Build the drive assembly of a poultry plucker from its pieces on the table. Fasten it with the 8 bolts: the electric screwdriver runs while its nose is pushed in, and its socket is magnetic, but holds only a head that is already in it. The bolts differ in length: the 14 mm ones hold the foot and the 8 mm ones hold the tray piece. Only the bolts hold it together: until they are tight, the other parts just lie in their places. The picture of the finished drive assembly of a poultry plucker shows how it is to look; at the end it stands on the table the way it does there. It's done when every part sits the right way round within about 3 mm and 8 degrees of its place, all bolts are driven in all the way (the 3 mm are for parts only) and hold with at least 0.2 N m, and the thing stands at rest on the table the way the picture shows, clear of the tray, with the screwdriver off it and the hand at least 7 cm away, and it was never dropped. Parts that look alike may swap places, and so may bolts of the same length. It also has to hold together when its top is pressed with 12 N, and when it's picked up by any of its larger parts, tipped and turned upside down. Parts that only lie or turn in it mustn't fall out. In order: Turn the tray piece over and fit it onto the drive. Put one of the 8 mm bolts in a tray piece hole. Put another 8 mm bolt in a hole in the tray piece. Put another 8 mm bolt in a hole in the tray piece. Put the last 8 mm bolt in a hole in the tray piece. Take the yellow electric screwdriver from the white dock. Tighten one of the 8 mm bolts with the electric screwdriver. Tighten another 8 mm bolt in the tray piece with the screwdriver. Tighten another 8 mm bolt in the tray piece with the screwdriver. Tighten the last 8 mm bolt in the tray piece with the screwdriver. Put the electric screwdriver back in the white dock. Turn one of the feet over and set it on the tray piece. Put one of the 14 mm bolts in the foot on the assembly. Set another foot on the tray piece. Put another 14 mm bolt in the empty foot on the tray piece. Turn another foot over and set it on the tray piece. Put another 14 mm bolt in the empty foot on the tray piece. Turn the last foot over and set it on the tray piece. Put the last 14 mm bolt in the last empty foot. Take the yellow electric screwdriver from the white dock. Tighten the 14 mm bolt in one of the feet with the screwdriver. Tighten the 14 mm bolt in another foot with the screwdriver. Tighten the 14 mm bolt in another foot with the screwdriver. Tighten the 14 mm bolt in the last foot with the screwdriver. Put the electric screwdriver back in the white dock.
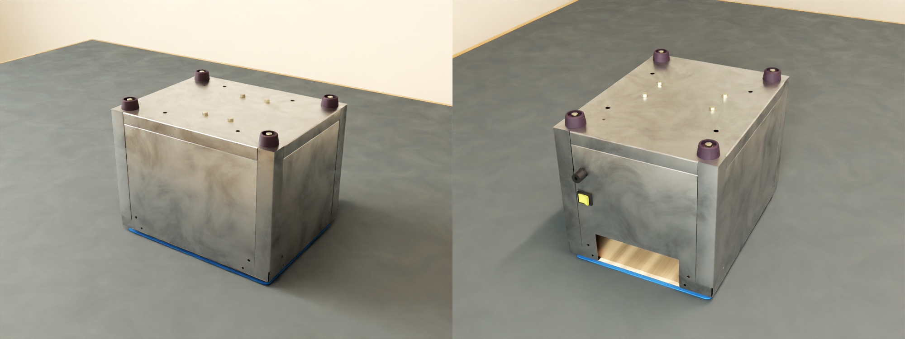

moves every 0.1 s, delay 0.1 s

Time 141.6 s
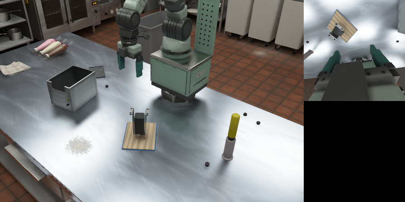C534 R477649523500600500424500565094e514539575

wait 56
R500503497
R501508491500498500500
R502515482500496500500
R501523473500495500500
R501530465500493500500
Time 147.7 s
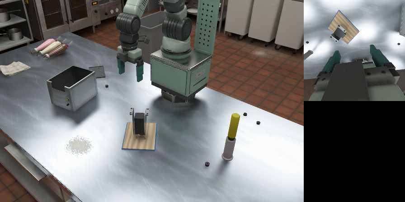C534 R478655516500600500421500562094e511542568

R502533461500492500500
R503532461500492500500
R501530464500493500500
R501525471499495500500
R501518479499496500500
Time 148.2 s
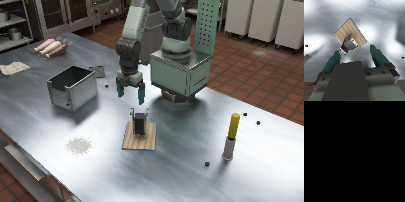C534 R479671497501600500414500551094e503554548

R501510487
R501505494
hold
hold
hold
hold
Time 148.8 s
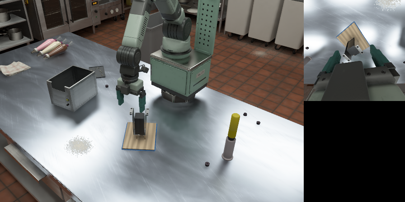C534 R479674494500600500413500549094e502557545

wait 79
R499500500
R494500502500502500500
R486501504500506500493
R474501508500510500500
R463501511500514500488
R457500514500518500500
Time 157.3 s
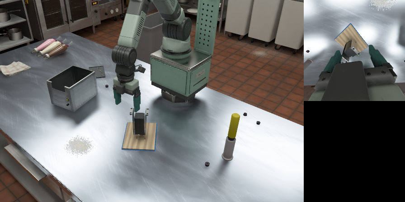C534 R473674495500600500417500556087e500558546

R454499515500520500493
R453499515500519500500
R451499515500520501494
R455498516500520500500
R455498519500520500494
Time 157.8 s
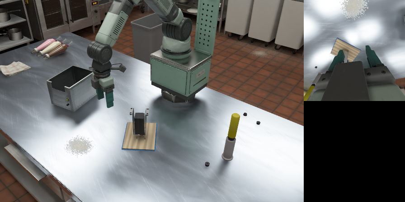C534 R446674503500600500445500583068e488562548

R455498522500519500500
R455499525500519500494
R457500527500520501500
R459501528500519501494
R461501531500519500500
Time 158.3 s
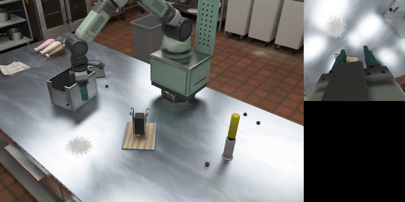C534 R422673516500600500479500598050e477568552

R464501534500519500495
R465501536500519500500
R466502536500519500494
R466501537500518500500
R466500538501518500495
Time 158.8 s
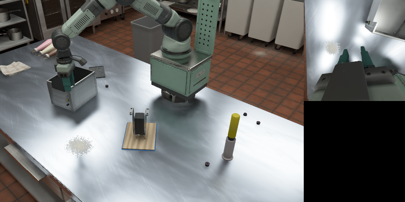C534 R403674534501600500514500599039e467574559

R466500538501518501500
R467503537500517501496
R470509534500516500500
R476515527500513500500
R486517516500507501500
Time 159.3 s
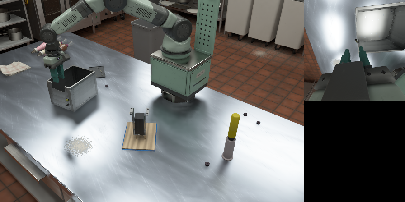C534 R385676553501600500544500590030e457584566

R495515506
R499510501500501500500
hold
hold
hold
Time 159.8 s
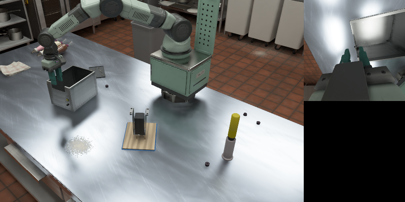C534 R383682556500600500548500588030e455586566

hold
hold
R500500500
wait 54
R500505500
R501512501
R502519501
R502524501
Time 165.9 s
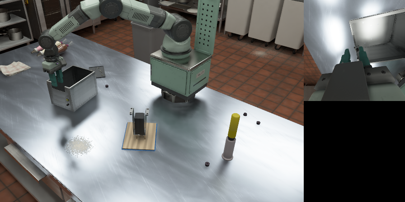C534 R383685557500600500548500588030e454588566

R502530501
R500531501
R498531500
R498530498
R499524498
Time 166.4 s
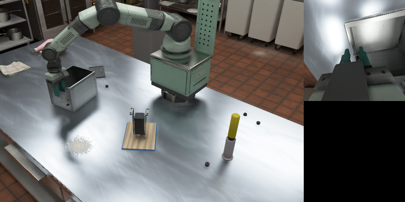C534 R383701557501600500548500588030e451596566

R500517500
R501509501
R501504501
hold
hold
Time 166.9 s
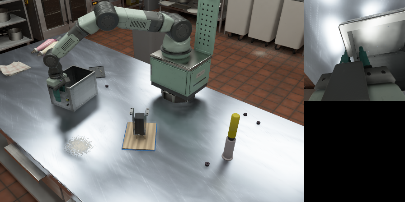C534 R383707557500600500548500588030e449601565

R500499500500500500470
hold
hold
hold
hold
hold
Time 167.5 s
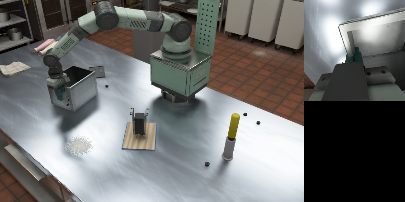C534 R383707557500600500548500588005e449601565

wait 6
R500497500
R500491501
R499483501
R499476501
R502469499501499500500
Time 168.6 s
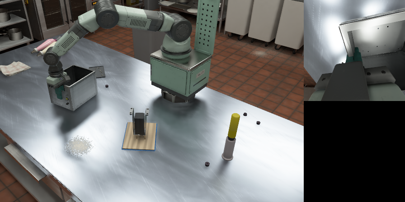C534 R383704557499600498548502587005e450599566

R505462497499497501500
R510460492493493503500
R516462485487490506500
R521468480483488507500
R524472480481487506500
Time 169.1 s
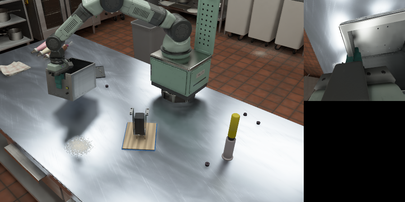C534 R388685552492598481537520591005e458576576

R526475483480486505500
R526478486480486504500
R525479488479486503500
R524478489479487502500
R523479491479487501500
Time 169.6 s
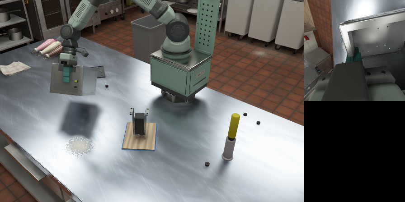C534 R400674544492583445512555582005e460569599

R525480494478486500500
R523482497478486499500
R521483499478486498500
R519485500477487497500
R517487501478487496500
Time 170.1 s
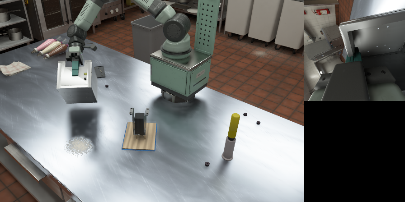C534 R413663541512550414494587549005e457580625

R514489501478486495500
R512491502478486494500
R510499502479488494500
R508507500481489493500
R506516499486491494500
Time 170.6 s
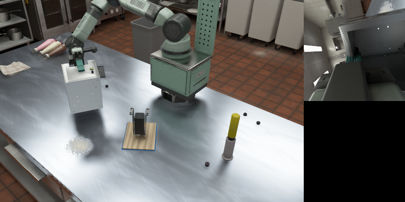C534 R420660542537510408496599509005e448603630

R503522500
R501521501498499499500
R500513500
R500507500
R500505500
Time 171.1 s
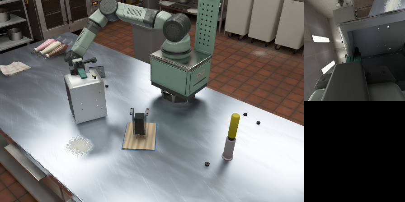C534 R422669542543500410500600500005e446614629

R501504501
hold
R500500500
hold
hold
hold
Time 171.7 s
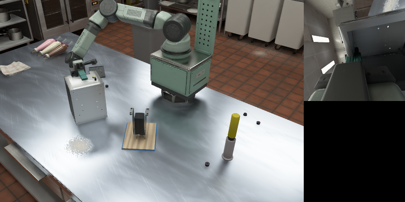C534 R422671542543500410500600500005e445615629

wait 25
R500501499500500500519
hold
hold
hold
R500500500
hold
R500500501
R497500507
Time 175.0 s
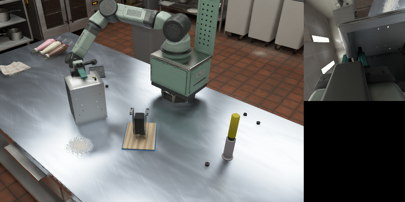C534 R422671542543500410500600500024e445615629

R493499515
R488499523
R486499528
R486491530
R489480527500499500505
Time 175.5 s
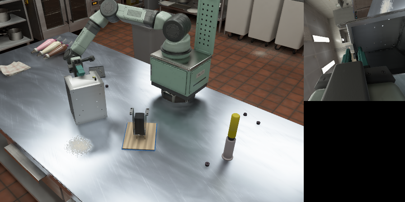C534 R416669554543500410500600500024e447616632

R495471517503494502500
R502468504508487504500
R507476496514478507500
R509488495518472509503
R510496495520469510500
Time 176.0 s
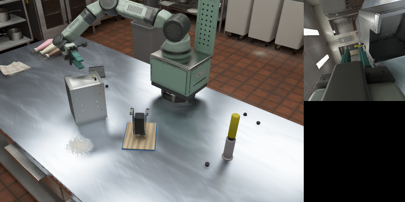C534 R417657557566521428488598517032e445604621

R510498496520468511500
R511501496520469511500
R511501494521468512506
R512502494521469513500
R512501494521469514503
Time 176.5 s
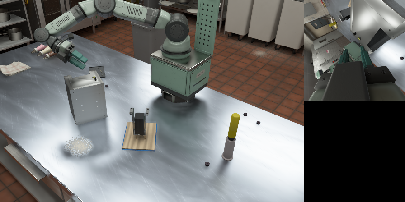C534 R423657555583555487452581534038e444597594

R511501495520471515500
R511500494521470516503
R511500494520472517500
R511500492520472518503e523473464
R511501494519473520500
